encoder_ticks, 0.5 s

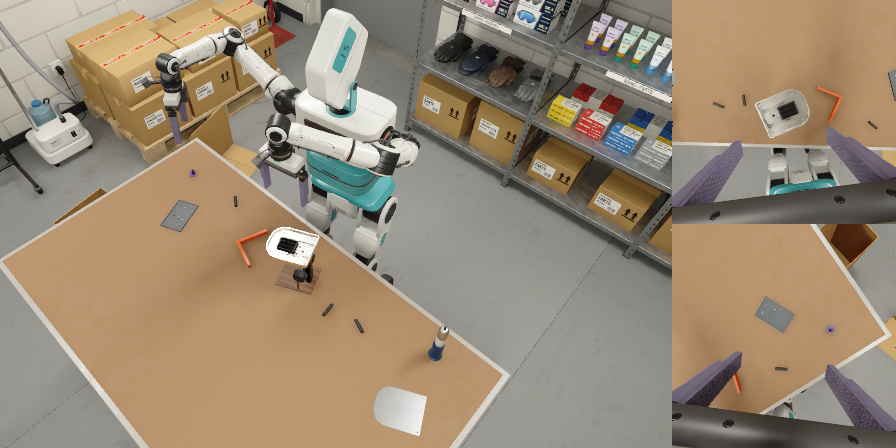R joints 24 116 -11 97 -64 94 -125, 337 -527 392, 12 2 -99, -80 -59 -11, 128. L joints 127 11 -91 70 -57 108 -116, 439 35 480, 0 0 -100, 0 -100 0, 128. Torso joints 389. Base. Camera 1198 712 1615, -52 -33 -79, -54 84 0
2323,3365,1922,3151,1325,3120,631,128,3490,2175,1015,2839,1396,3271,723,128,389,0,0,2048

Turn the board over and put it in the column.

2532,3330,1601,3114,1246,3039,820,128,3488,2176,1014,2844,1395,3269,724,128,391,0,0,2048
